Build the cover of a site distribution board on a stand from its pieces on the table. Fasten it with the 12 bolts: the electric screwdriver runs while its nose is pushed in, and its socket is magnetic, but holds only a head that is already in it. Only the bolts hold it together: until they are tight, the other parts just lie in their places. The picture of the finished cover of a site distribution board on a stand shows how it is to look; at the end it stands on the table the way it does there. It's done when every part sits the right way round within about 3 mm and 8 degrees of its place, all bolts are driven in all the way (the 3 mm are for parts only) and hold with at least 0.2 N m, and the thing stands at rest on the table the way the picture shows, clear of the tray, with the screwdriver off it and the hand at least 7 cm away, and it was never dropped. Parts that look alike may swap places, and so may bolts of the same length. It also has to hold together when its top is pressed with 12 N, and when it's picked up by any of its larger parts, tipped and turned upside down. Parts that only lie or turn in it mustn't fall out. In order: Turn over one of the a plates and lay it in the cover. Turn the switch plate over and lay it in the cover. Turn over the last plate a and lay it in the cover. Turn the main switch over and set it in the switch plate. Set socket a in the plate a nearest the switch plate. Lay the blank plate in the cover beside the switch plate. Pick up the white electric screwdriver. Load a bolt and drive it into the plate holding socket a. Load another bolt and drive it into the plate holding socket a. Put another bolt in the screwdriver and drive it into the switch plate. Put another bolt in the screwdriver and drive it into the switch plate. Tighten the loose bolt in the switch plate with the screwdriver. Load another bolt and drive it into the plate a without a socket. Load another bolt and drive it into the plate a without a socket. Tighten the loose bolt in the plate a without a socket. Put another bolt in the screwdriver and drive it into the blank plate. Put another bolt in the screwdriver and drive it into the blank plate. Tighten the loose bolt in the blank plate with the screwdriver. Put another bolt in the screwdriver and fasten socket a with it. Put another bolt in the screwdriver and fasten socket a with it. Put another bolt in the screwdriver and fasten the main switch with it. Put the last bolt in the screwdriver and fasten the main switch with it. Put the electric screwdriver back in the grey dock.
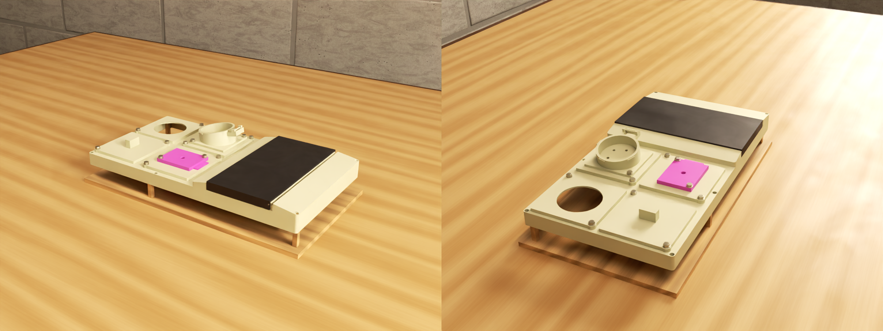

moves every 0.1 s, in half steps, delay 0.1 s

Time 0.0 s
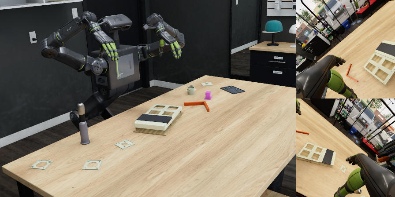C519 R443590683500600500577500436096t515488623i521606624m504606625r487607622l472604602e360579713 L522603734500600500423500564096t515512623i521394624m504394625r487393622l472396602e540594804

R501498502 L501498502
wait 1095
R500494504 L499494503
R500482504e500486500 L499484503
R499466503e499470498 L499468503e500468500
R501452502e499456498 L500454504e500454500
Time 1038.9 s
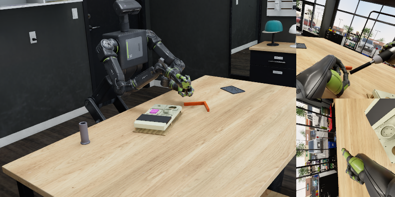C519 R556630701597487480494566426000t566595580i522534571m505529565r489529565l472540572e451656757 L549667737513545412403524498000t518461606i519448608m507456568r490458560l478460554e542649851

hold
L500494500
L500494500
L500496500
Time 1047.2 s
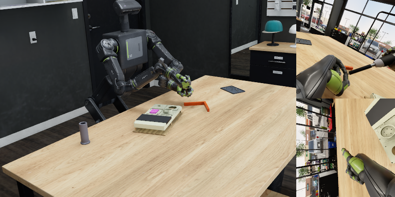C519 R556630701597487480494567426000t566595580i522534571m505529565r489529565l472540572e451656757 L549667737519542411402517486000t518461606i519448608m507456568r490458560l478460554e538650848

L499494498498498501500
Lt501498499
hold
hold
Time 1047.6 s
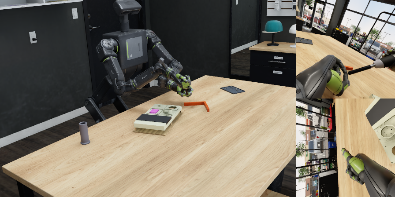C519 R556629701597487480494566426000t566595580i522534571m505529565r489529565l472540572e451656757 L549666737520542411402516485000t518461606i519448608m507456568r490458560l478460554e537650848

L499496503
hold
L499494503
hold
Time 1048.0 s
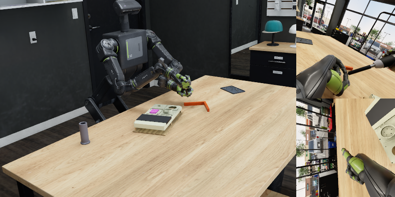C519 R556629701597487480494566426000t566595580i522534571m505529565r489529565l472540572e451656757 L549666737520542411402516486000t518461606i519448608m507456568r490458560l478460554e537650848

L498496501
hold
L499496503
R500496504
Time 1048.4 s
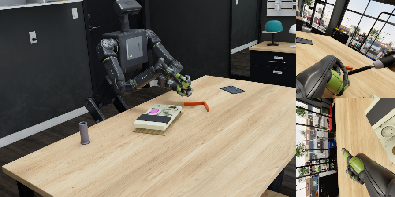C519 R556629701597487480494566425000t566595580i522534571m505529565r489529565l472540572e451656757 L549666737520542411402516486000t518461606i519448608m507456568r490458560l478460554e537650848

L502500503
L501502506
L501504509
hold
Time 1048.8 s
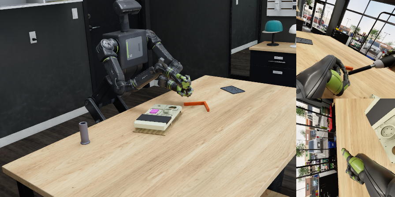C519 R556630701597487480494566426000t566595580i522534571m505529565r489529565l472540572e451656757 L549666737520542411402516486000t518461606i519448608m507456568r490458560l478460554e537650848

L500500504
hold
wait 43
Lt499497499
hold
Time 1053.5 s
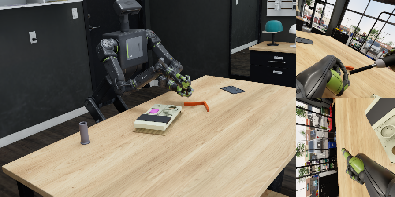C519 R556629701597487480494566426000t566595580i522534571m505529565r489529565l472540572e451656757 L549667738520542411402516486000t518461606i519448608m507456568r490458560l478460554e537651849

hold
hold
Lt501498498
hold
